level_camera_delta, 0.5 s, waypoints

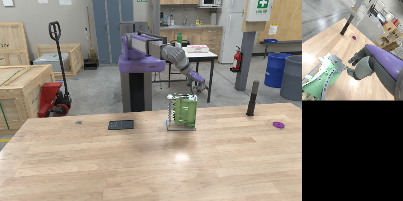R 227 428 1030, -1 100 2, 100 1 5, 14, tips 14 33 122, 24 62 123, 6 62 123, -9 31 78, -18 32 70. Base. Camera 659, -1 42 91, 100 1 0

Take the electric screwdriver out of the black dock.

R500493501500500500501t500500500i500501500m500500500r500500499l500500500
